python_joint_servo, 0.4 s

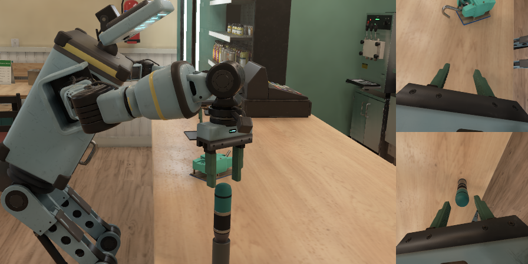R joints 141 78 -93 60 -96 106 -139, 434 -701 247, 1 -2 -100, -87 -50 0, 56. L joints 111 66 -86 91 122 -72 108, 525 314 123, 0 -61 -80, -100 0 0, 56. Torso joints 365. Base. Camera 291 -1569 578, 10 96 -26, 100 -9 2
right.servo_j([2.454, 1.365, -1.623, 1.041, -1.675, 1.845, -2.434])
right.gripper.move(0.056)
left.servo_j([1.941, 1.143, -1.502, 1.580, 2.124, -1.256, 1.884])
left.gripper.move(0.056)
torso.move(0.365)
base.move(0.000, 0.000, 0.000)

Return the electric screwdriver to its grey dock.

right.servo_j([2.481, 1.343, -1.605, 1.013, -1.697, 1.888, -2.446])
